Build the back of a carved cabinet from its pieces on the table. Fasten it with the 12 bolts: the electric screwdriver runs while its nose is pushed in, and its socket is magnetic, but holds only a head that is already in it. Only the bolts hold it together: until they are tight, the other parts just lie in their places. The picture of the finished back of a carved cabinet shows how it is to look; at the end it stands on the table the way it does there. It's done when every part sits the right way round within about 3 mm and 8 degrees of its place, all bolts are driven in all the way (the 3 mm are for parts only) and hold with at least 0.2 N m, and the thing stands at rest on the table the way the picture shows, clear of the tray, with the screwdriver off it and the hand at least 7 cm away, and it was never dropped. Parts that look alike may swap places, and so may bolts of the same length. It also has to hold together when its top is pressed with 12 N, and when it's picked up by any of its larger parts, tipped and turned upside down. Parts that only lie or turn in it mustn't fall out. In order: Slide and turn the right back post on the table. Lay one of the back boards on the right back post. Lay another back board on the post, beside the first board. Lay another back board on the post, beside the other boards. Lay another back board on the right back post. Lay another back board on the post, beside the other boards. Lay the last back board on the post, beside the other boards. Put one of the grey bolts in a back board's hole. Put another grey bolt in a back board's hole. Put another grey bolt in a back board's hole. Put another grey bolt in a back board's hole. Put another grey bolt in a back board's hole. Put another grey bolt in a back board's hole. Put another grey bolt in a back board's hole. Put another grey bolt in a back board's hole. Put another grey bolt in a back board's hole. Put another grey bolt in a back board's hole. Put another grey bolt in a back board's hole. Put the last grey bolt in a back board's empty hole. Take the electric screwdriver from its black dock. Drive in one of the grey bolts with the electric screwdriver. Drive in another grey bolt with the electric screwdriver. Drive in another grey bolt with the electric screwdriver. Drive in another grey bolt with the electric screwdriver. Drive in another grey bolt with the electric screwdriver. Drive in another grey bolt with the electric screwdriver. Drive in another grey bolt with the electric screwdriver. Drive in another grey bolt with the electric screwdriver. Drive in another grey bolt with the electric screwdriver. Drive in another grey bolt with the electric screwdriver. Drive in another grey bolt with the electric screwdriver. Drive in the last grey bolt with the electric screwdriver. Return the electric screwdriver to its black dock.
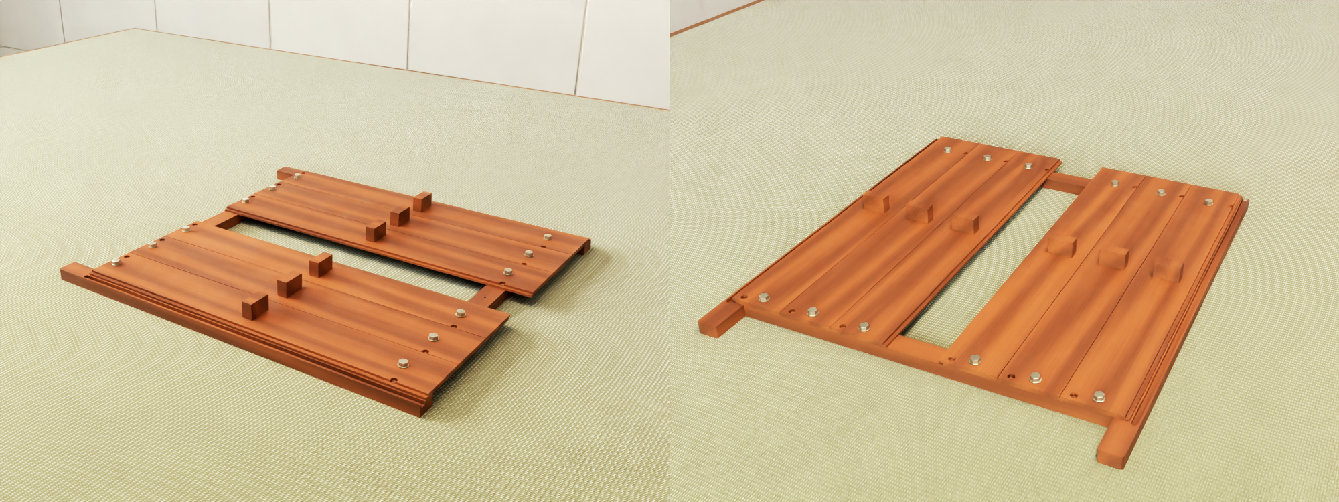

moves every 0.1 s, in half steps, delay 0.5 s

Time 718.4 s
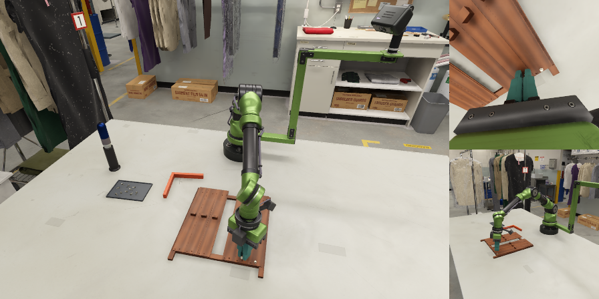C534 R508668359495600494578500437006e515577432

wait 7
R499502502
R499500502
R500498500
R498498499
hold
R498502499
hold
R499502497
R499502497
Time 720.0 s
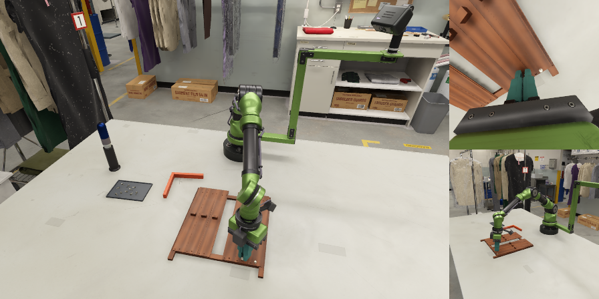C534 R509669359496600493578499437006e515577432

R499502497
R498502499
R500502500
R499502502
hold
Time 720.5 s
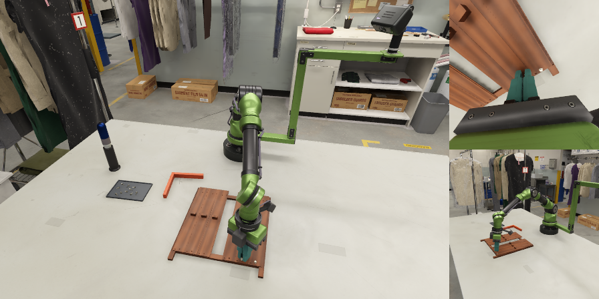C534 R508669358496600493577499437006e515578432

hold
hold
hold
Re507504498
hold
